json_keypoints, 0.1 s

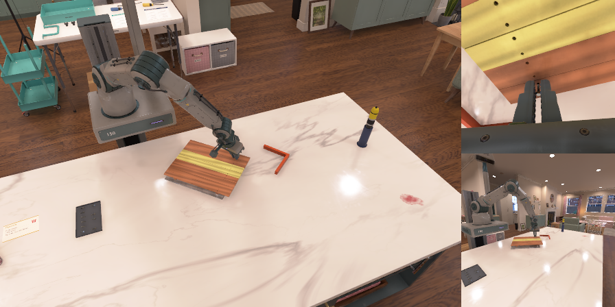R 399 414 61, -14 30 -94, -88 -48 -2, 6. Base. Camera 1300 31 1047, -66 26 -70, 38 92 -1
{"arm": {"points": [416.5, 378.0, 174.4, 410.9, 420.7, 61.6, 388.0, 408.2, 61.1]}, "base": [0.0, 0.0, 0.000]}

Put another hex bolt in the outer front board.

{"arm": {"points": [416.6, 378.1, 173.3, 408.5, 419.5, 60.5, 390.8, 409.8, 60.0]}, "base": [-0.1, 0.0, 0.000]}
